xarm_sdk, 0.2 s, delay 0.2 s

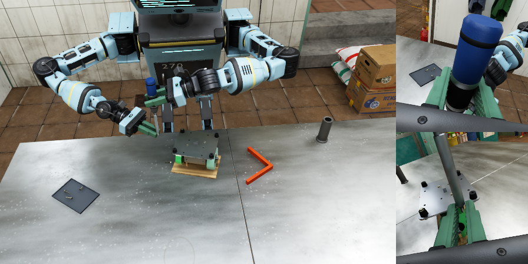R 508 -123 160, 49 85 -21, 87 -50 0, 12. L 514 -126 312, 3 -97 -25, -100 -3 0, 31. Base. Camera 1383 -7 948, -74 3 -67, 7 100 -3
right.set_servo_cartesian([508.0, -123.2, 160.1, 179.6, -77.9, 60.5])
right.set_gripper_position(90)
left.set_servo_cartesian([514.0, -126.3, 312.1, 179.6, -75.4, -87.9])
left.set_gripper_position(240)
base.move(0.0, 0.0, 0.0)

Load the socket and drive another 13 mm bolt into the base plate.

right.set_servo_cartesian([500.0, -137.0, 129.8, 196.1, -70.8, 47.6])
right.set_gripper_position(68)
left.set_servo_cartesian([530.2, -77.6, 324.3, 180.2, -75.4, -88.4])
left.set_gripper_position(3)
